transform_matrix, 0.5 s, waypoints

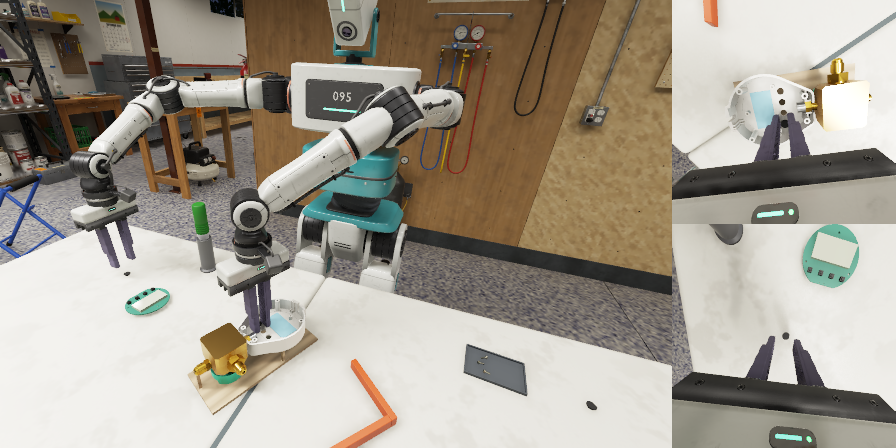R 471 -489 50, -1 1 -100, 100 -4 -1, 33. L 528 -21 55, 0 0 -100, 91 -41 0, 14. Base. Camera 933 280 540, -84 -30 -45, -36 93 4
right matrix: 0.042 0.999 -0.006 0.471 0.999 -0.042 0.011 -0.489 0.011 -0.006 -1.000 0.050; gripper: 0.033
left matrix: 0.409 0.913 -0.001 0.528 0.913 -0.409 0.003 -0.021 0.002 -0.003 -1.000 0.055; gripper: 0.014
base: 0.000 0.000 0.000

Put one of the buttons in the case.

right matrix: 0.041 0.999 -0.005 0.472 0.999 -0.041 0.012 -0.489 0.012 -0.005 -1.000 0.050
left matrix: 0.409 0.912 -0.003 0.529 0.912 -0.409 0.003 -0.021 0.002 -0.004 -1.000 0.054; gripper: 0.029
